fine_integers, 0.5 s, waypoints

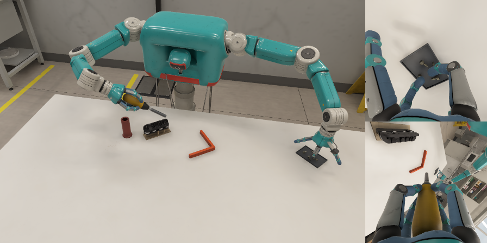R 494 -69 998, -25 81 -53, 14 58 81, 28, tips 0 -19 123, 21 0 122, 0 22 122, -21 0 122. L 360 707 798, 0 0 -100, 90 -43 0, 12, tips 0 13 111, 96 0 108, 0 -13 111, -96 0 109. Base. Camera 1302 339 1649, -74 -20 -64, -27 96 2
49363,-6933,99791,-27,-25213,-13274,2837,0,-1941,12305,2122,0,12228,0,2235,12231,-2058,0,12228,36009,70698,79842,-26577,-16731,37,1240,0,1303,11080,9583,0,10839,0,-1277,11101,-9614,0,10860,0,0,0

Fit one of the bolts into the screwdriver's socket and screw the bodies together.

49361,-6951,99867,-28,-25209,-13279,1342,0,619,10750,-1287,0,9880,200,-1165,10031,1332,0,9745,36258,71036,76065,-26127,-17430,-27,1245,0,1319,11086,9613,0,10813,0,-1279,11049,-9605,0,10869,-1,2,0
